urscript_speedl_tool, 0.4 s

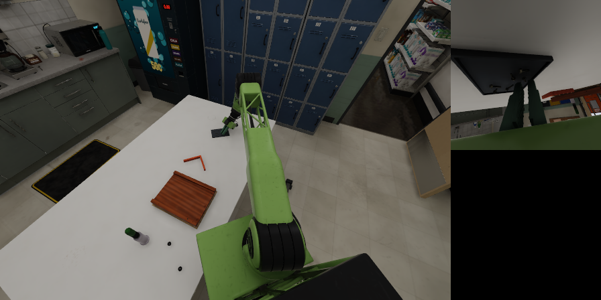R -30 950 970, -54 72 -44, 63 0 -78, 10. Base. Head -19 50. Camera 964, 0 77 64, 100 0 0

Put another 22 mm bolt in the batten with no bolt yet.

speedl(in_tool([0.005, -0.002, 0.004, -0.02, 0.00, -0.02]), a=5)
rq_move(230)
set_base([0.000, 0.000, 0.000])
set_head([0.00, 0.00])
